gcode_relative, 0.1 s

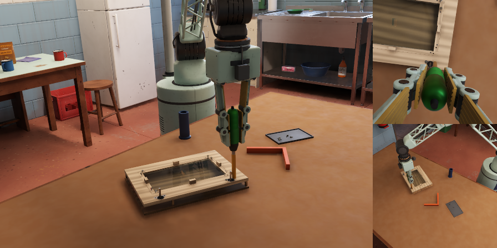R -138 -899 168, 1 2 -100, 100 7 1, 31. Base. Camera -535 -1809 574, 26 90 -35, 95 -30 -5

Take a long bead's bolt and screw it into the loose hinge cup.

G91 G1 X-0.3 Y1.4 Z0.7 A0.0 B0.0 C0.0 S20.0
